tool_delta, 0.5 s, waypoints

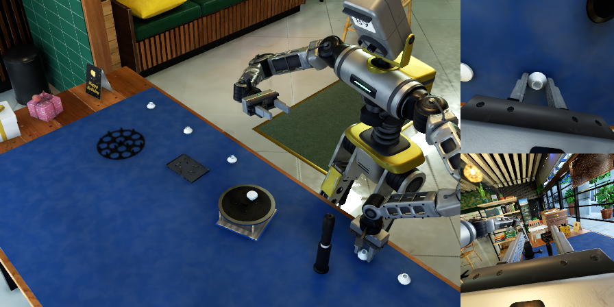R 136 879 1262, 49 -19 -85, -86 0 -50, 54. L 410 1268 1037, 0 100 0, -67 0 74, 36. Base. Camera 1280, -1 64 77, 100 1 0

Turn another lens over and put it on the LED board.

L502575322455491505497
